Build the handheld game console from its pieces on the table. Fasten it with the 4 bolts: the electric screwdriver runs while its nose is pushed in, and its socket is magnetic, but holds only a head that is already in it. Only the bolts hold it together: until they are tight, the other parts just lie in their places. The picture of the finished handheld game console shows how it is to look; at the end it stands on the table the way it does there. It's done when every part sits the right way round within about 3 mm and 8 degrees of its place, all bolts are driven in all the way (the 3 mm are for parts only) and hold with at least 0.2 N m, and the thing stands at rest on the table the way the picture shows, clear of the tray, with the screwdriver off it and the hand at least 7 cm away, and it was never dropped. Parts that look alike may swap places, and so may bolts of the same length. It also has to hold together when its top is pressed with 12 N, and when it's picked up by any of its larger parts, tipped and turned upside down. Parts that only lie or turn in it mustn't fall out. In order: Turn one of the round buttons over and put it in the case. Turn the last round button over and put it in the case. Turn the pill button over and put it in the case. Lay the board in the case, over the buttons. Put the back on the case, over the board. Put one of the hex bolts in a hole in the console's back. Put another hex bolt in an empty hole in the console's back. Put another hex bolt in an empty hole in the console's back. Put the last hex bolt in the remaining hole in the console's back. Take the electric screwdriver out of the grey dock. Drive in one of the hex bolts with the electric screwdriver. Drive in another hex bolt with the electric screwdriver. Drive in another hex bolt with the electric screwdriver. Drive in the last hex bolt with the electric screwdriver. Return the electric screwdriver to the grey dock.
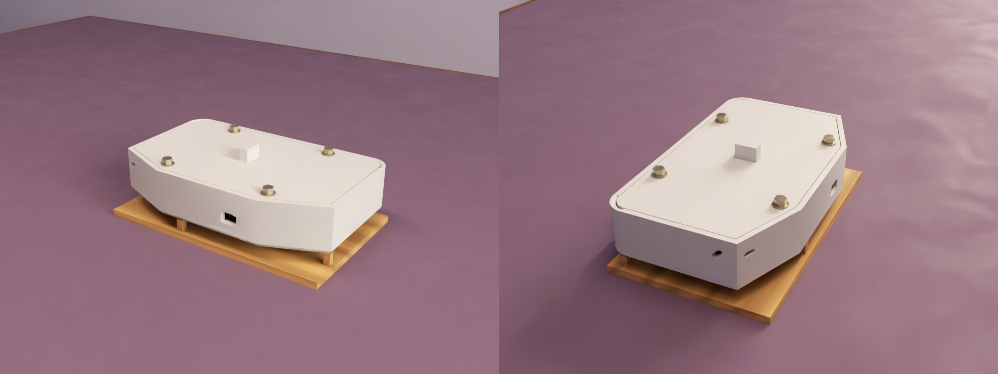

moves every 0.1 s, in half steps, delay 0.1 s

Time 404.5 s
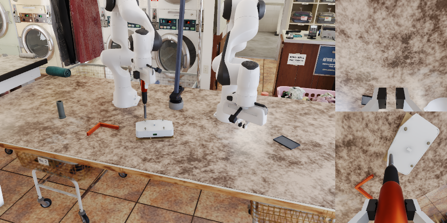C527 R469635603499600500553500415035e432539707 L584656524500600500428500569012e597540623

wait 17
R500500500
R497502499
R497504499
R497506499
R500506500
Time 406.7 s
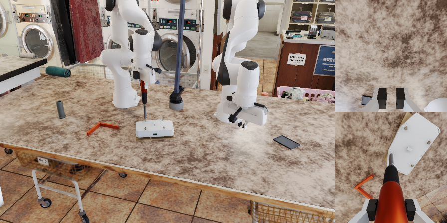C527 R469637603499600499553500415035e432539707 L584656524500600500428500569012e597540623

R500506500
R500504500
R500504500
R500502500499500498500
R500502500
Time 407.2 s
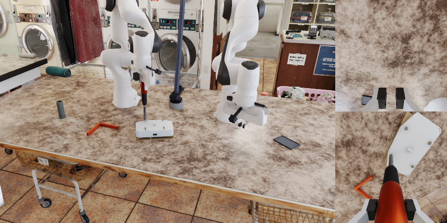C527 R469638603500600499553500415035e432539706 L584656524500600500428500569012e597540623

R499502498
R502504499
R502504499
R502504499
R499506498
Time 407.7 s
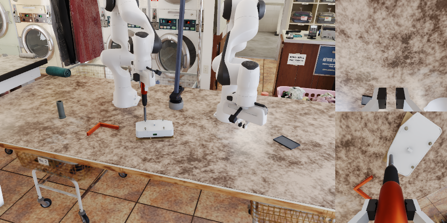C527 R469639603499600500553500415035e432539705 L584656524500600500428500569012e597540623

R499510498
R500510500
R500512500
R500512500
hold
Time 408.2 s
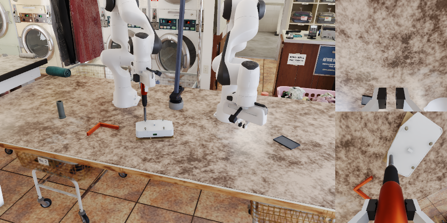C527 R469640602499600500553501415035e432539704 L584656524500600500428500569012e597540623

R499510503
hold
R500510500
hold
R500510500
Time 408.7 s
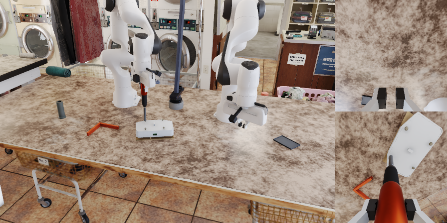C527 R469640602500600500553501415035e432539704 L584656524500600500428500569012e597540623

R499510503
hold
R501510502
R500510500
hold
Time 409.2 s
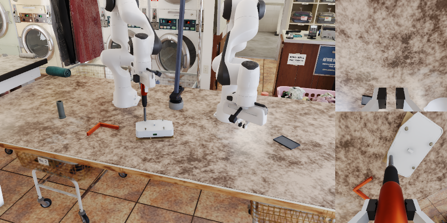C527 R469641602499600500553500415035e432539704 L584656524500600500428500569012e597540623

R498510501
R499510503
hold
hold
hold
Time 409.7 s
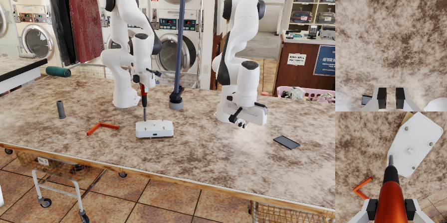C527 R469641603500600500553500415035e432539704 L584656524500600500428500569012e597540623

hold
hold
hold
hold
R498510501
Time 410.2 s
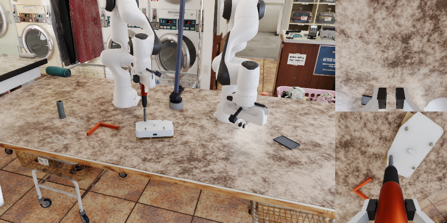C527 R469641603500600500553500415035e432539704 L584656524500600500428500569012e597540623

hold
R501510502
hold
hold
R500508500
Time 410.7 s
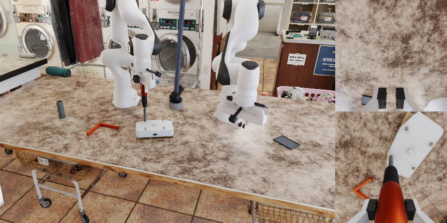C527 R469642603500600500553500415035e432539704 L584656524500600500428500569012e597540623

R500510500
hold
R499510503
hold
R501510502
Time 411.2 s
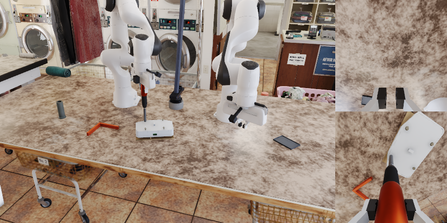C527 R469642603499600500553500415034e432539703 L584656524500600500428500569012e597540623

R500510500
R498510501
hold
hold
hold
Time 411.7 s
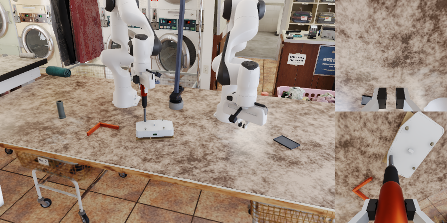C527 R469642602500600500553500415034e432539703 L584656524500600500428500569012e597540623

hold
hold
hold
hold
hold
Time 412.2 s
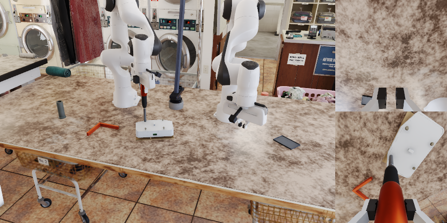C527 R469642602500600500553500415034e432539703 L584656524500600500428500569012e597540623

hold
hold
hold
hold
hold
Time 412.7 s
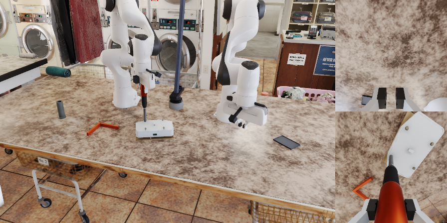C527 R469642602500600500553500415034e432539703 L584656524500600500428500569012e597540623

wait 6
R499508503
R498494501
R498478501
R498478501502500499500
hold
hold
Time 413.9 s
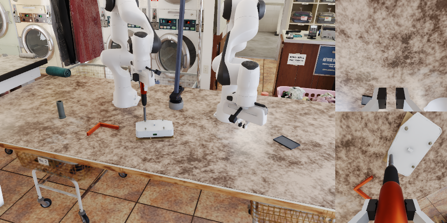C527 R468639603500600501553500415034e432539705 L584656524500600500428500569012e597540623

R501498497
hold
hold
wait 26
R500490500
R501476502
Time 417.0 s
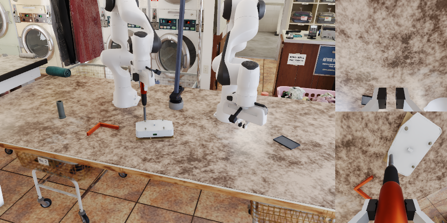C527 R468638602500600501553501415034e432539705 L584656524500600500428500569012e597540623

R501464491
R502464470
R502472442500500500500
R506486417
R508496410
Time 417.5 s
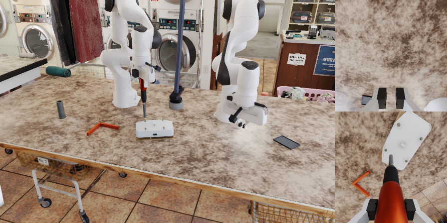C527 R469631591500600501553500415034e432538697 L584656524500600500428500569012e597540623

R508502421498500501500
R505506443
R504516471
R503520490
hold
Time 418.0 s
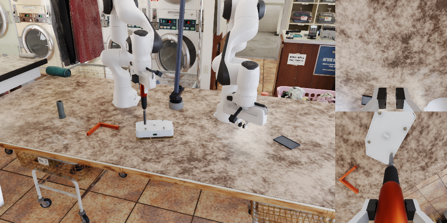C527 R470634578500600500553500415034e433539684 L584656524500600500428500569012e597540623

R502500499
hold
hold
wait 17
R500502500
R498508501
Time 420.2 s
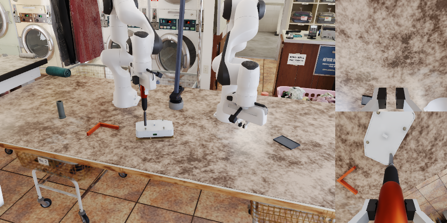C527 R471634578500600500553500415034e433539683 L584656524500600500428500569012e597540623

R499510503
R501510502
R500508500
R498508501
R498506501
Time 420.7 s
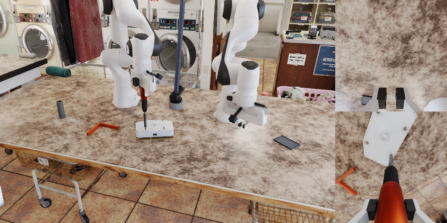C527 R470637579500600500553500415034e433539682 L584656524500600500428500569012e597540623

R500506500
R502506499
R500504500
R500506500
R499508503
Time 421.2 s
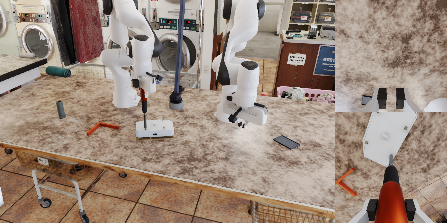C527 R470638579500600500553500415034e433540682 L584656524500600500428500569012e597540623

R501510502
R501510502
R500510500
R500508500
R500510500
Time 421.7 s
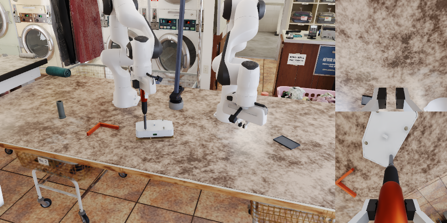C527 R470640579500600500553500415034e433540681 L584656524500600500428500569012e597540623

R500512500
R501512502
R499512503500500500500
hold
hold
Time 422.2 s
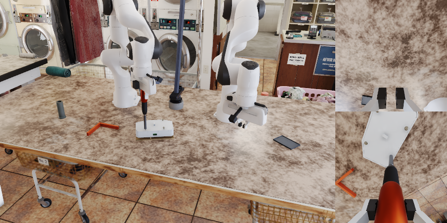C527 R471640579499600500553500415034e433540681 L584656524500600500428500569012e597540623

hold
R501512502
hold
hold
hold
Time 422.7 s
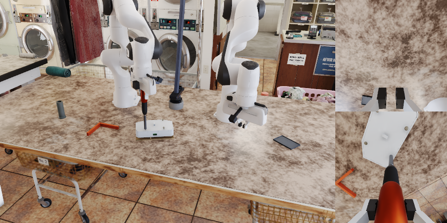C527 R471641579499600500553500415034e433540681 L584656524500600500428500569012e597540623

hold
R499510503
hold
R499510503
hold
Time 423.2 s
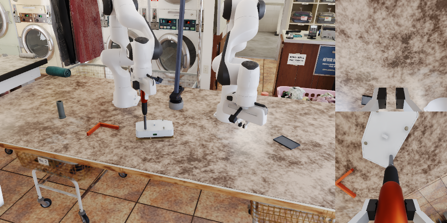C527 R471641579500600500553500415034e433540681 L584656524500600500428500569012e597540623

R501510502
R501510502
hold
hold
R498510501
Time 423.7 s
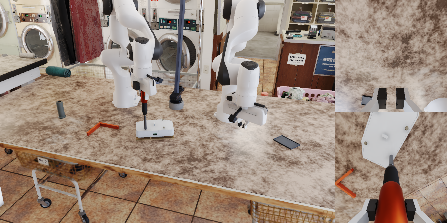C527 R471641579499600500553500415034e433540680 L584656524500600500428500569012e597540623

hold
R499510503
hold
hold
R501510502
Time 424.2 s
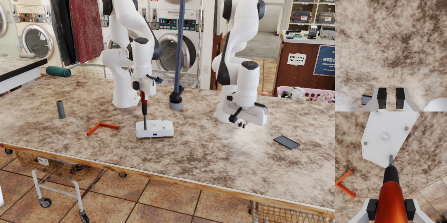C527 R470642579500600500553500415034e433540680 L584656524500600500428500569012e597540623

hold
R498510501
R498510501
hold
hold
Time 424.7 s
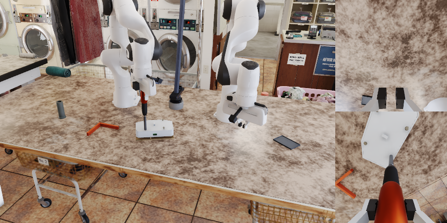C527 R470642578500600500553500415034e433540680 L584656524500600500428500569012e597540623

R501510502
hold
hold
hold
hold
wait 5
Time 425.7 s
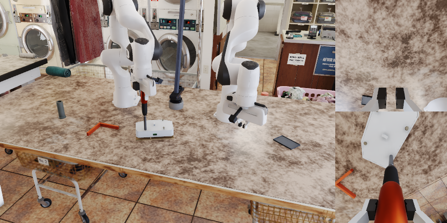C527 R471642578499600500553500415034e433540680 L584656524500600500428500569012e597540623

hold
hold
hold
hold
hold
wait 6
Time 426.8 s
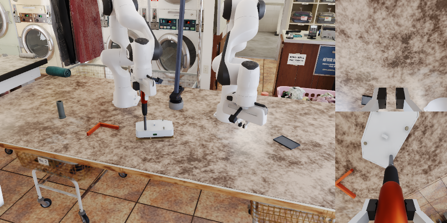C527 R471642578499600500553500415034e433540680 L584656524500600500428500569012e597540623

hold
hold
hold
hold
hold
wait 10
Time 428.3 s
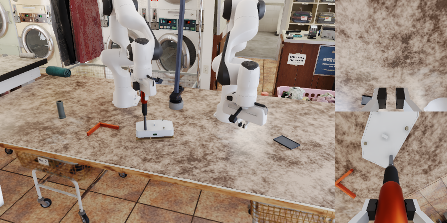C527 R471642578499600500553500415034e433540680 L584656524500600500428500569012e597540623

hold
hold
R501500502
R500482500
R500476500
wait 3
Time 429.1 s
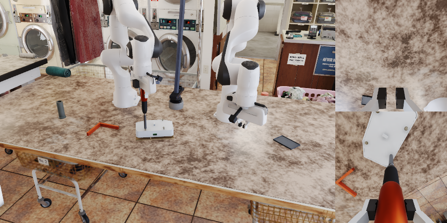C527 R471639579500600500553500415034e433540681 L584656524500600500428500569012e597540623

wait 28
R500496500
R500482500
R500466500
R522460501
R548468504
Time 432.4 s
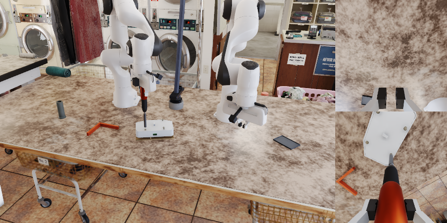C527 R471634578500600500553500415034e433539684 L584656524500600500428500569012e597540623

R577480506
R589492506
R587502505
R573504503
R545512501
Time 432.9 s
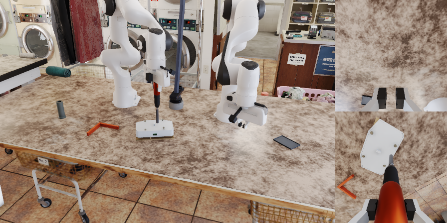C527 R491631580499600500553501415034e436541678 L584656524500600500428500569012e597540623

R522520501
R506516498
hold
hold
hold
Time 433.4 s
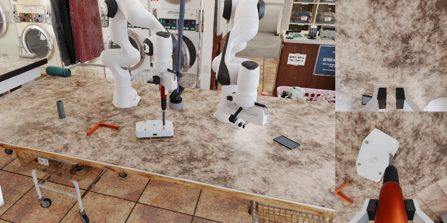C527 R496635580500600500553500415034e437541676 L584656524500600500428500569012e597540623

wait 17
R500500500
R499506503
R499510503
R501508502
R501506502
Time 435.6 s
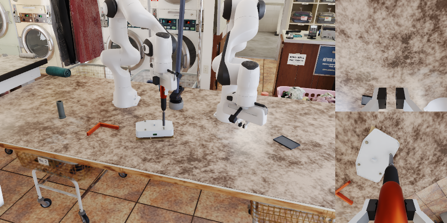C527 R495636580500600500553500415034e437541675 L584656524500600500428500569012e597540623

R501508502
R501508502
R501506502
R500502500
R500504500
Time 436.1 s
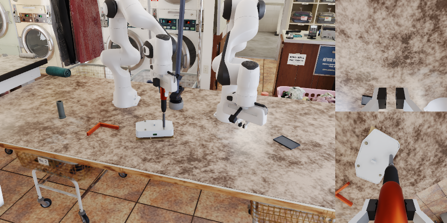C527 R496638580499600500553500415034e437542675 L584656524500600500428500569012e597540623

R500506500
R501508502
R501510502
R501510502
R500512500
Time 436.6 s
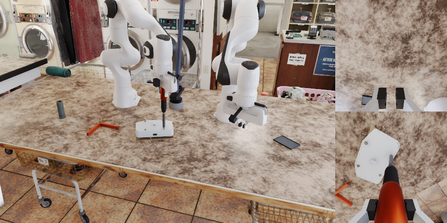C527 R496639580499600500553500415034e437542674 L584656524500600500428500569012e597540623

R498512501
R499514503
R499514503
R501510502
R500510500
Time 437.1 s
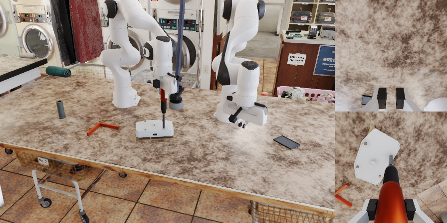C527 R496640581499600500553500415034e437542674 L584656524500600500428500569012e597540623

hold
R501508502
R501510502
hold
hold
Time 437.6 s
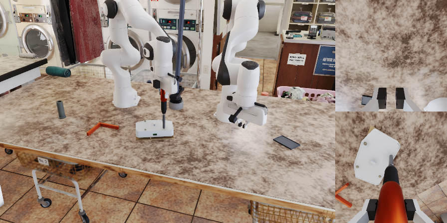C527 R496641581499600500553500415034e437542673 L584656524500600500428500569012e597540623

hold
hold
hold
hold
hold
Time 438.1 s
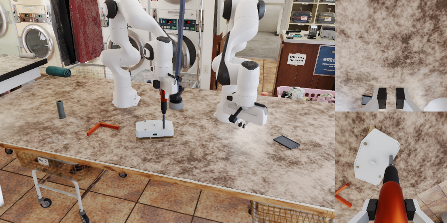C527 R496641581499600500553500415034e437542673 L584656524500600500428500569012e597540623

R500508500
hold
hold
R500508500
hold
